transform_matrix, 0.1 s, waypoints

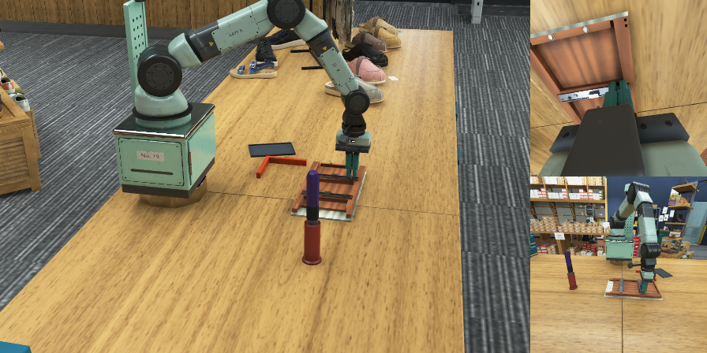R 502 149 47, 0 -1 -100, 100 -2 0, 6. Camera 688 -1697 901, -21 88 -43, 97 23 -1
matrix: 0.019 1.000 0.002 0.502 1.000 -0.019 -0.015 0.149 -0.015 0.003 -1.000 0.047; gripper: 0.006

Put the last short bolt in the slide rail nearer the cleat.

matrix: 0.015 1.000 -0.001 0.502 1.000 -0.015 -0.013 0.150 -0.013 -0.001 -1.000 0.045; gripper: 0.005
